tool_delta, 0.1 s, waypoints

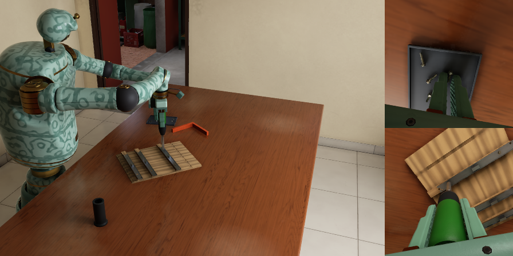R -127 781 1601, 1 100 1, 10 0 -99, 34. L -181 922 1951, 0 100 0, 24 0 97, 7. Base. Camera 937, 0 45 89, 100 -1 0

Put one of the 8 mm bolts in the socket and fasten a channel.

R500501503499501500466 L501500500500500500501 B500500500
